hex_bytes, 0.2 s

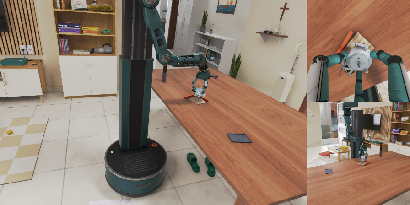R 394 530 1361, -1 100 0, -74 0 -68, 60, tips 0 -38 152, 34 19 152, -33 19 152. Base. Camera 627, 3 44 90, 100 -8 0

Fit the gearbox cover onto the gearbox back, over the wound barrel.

8087F380F8277FB800B20800800800800800800800800800800800800
